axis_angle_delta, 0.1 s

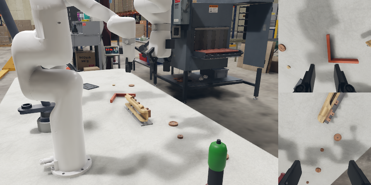R 451 -162 1016, -5 -9 -99, 87 48 -9, 84. L 462 281 948, 4 18 -98, -52 -84 -17, 36. Camera 37 -1019 1201, 34 90 -29, 94 -35 -1

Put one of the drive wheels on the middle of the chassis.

right position: 0.5 -0.1 -1.1; rotation: -0.15 -0.06 -0.99 17.3; gripper: 8.4
left position: 1.7 4.7 0.1; rotation: 0.12 -0.25 0.96 17.4; gripper: 4.4
